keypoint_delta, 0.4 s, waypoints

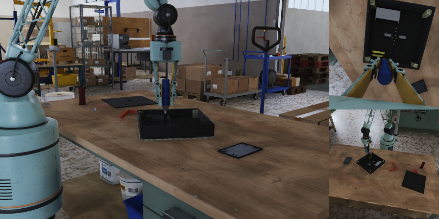R 4 258 1334, 1 100 0, 99 -1 13, 31. Base. Camera 419, 0 22 98, 100 0 0

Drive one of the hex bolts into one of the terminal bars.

R501498500529500504468501496 B500500500
